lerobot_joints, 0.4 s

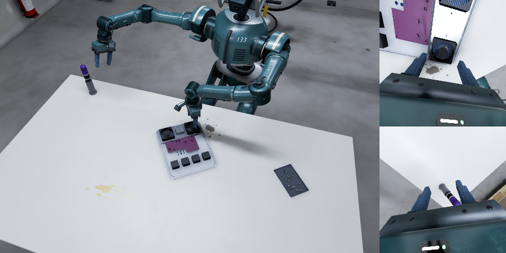R joints 86 75 -70 82 -98 87 102, 508 -524 254, 34 -5 -94, 93 -11 34, 60. L joints 92 12 -106 92 -89 75 42, 434 -2 88, 1 0 -100, -60 -80 -1, 75. Torso joints 351. Base. Camera 1160 492 1136, -51 -36 -78, -58 82 0
{"right_j1.pos": 86.5, "right_j2.pos": 75.1, "right_j3.pos": -70.1, "right_j4.pos": 81.7, "right_j5.pos": -98.1, "right_j6.pos": 86.6, "right_j7.pos": 101.9, "right_grip.pos": 55, "left_j1.pos": 92.4, "left_j2.pos": 12.5, "left_j3.pos": -105.6, "left_j4.pos": 91.7, "left_j5.pos": -88.7, "left_j6.pos": 75.2, "left_j7.pos": 42.2, "left_grip.pos": 68, "t1.pos": 351.2, "forward.pos": 0.0, "left.pos": 0.0, "turn_left.pos": 0.0}

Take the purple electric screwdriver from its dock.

{"right_j1.pos": 85.6, "right_j2.pos": 72.8, "right_j3.pos": -68.4, "right_j4.pos": 71.2, "right_j5.pos": -99.7, "right_j6.pos": 84.6, "right_j7.pos": 123.6, "right_grip.pos": 55, "left_j1.pos": 92.4, "left_j2.pos": 12.5, "left_j3.pos": -105.6, "left_j4.pos": 91.7, "left_j5.pos": -88.7, "left_j6.pos": 75.2, "left_j7.pos": 42.2, "left_grip.pos": 68, "t1.pos": 351.3, "forward.pos": 0.0, "left.pos": 0.0, "turn_left.pos": 0.0}
